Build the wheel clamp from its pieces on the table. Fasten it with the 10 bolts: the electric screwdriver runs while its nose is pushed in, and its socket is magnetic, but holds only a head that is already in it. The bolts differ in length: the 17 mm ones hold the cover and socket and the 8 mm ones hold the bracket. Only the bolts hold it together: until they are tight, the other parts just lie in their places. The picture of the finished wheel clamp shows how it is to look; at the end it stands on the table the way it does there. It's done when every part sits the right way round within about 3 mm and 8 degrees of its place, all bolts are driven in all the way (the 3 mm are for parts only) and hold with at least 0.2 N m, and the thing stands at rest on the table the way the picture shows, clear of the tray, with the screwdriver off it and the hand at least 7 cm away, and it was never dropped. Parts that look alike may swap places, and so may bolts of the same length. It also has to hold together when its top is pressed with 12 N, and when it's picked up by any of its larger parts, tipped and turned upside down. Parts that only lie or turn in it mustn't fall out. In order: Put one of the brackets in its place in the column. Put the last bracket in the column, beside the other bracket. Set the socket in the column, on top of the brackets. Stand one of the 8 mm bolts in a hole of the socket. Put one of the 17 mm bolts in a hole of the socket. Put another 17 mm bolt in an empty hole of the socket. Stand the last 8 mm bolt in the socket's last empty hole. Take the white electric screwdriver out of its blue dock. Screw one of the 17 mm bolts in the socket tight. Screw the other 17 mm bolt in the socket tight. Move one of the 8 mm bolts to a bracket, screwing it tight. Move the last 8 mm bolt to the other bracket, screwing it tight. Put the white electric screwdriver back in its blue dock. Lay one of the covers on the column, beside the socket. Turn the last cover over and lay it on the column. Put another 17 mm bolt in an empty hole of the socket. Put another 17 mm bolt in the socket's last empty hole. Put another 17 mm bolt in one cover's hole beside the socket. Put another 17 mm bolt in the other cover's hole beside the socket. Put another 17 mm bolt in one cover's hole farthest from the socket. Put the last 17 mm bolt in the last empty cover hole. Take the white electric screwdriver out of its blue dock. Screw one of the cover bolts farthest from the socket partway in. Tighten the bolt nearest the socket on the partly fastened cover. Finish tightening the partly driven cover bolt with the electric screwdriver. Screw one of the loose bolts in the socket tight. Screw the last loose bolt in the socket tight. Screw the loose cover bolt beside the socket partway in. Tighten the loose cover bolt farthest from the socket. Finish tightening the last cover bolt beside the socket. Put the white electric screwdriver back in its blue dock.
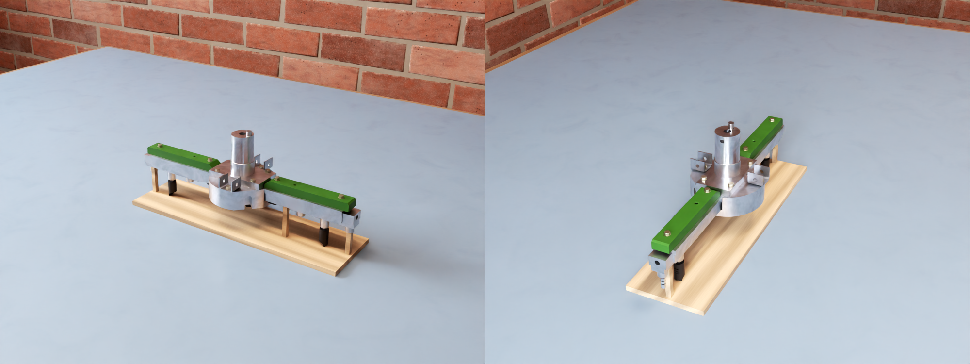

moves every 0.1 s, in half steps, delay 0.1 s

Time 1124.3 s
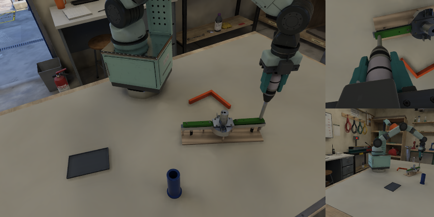C543 R584612390500600501400500500036e522518429

hold
hold
hold
hold
hold
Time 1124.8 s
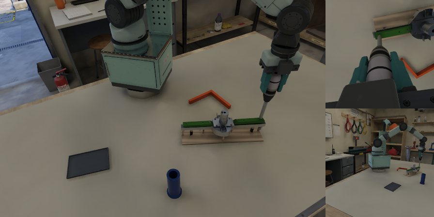C543 R584612390500600501400500500036e522518429

hold
hold
hold
hold
hold
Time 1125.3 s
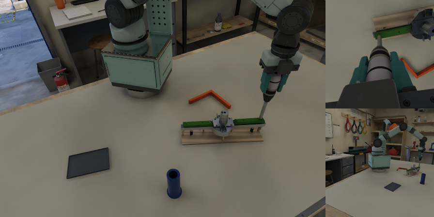C543 R584612390500600501400500500036e522518429

hold
hold
hold
hold
hold
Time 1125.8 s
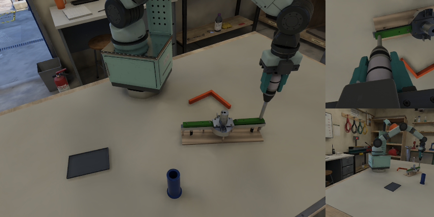C543 R584612390500600501400500500036e522518429

hold
R498506499
R498500499
R498496499
R498498499
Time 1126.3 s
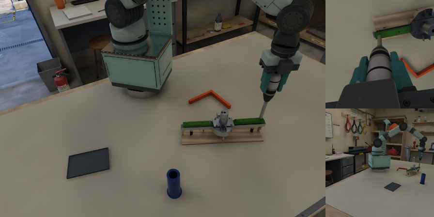C543 R584612390501600500400501500036e522518430

R498500499
hold
hold
hold
hold
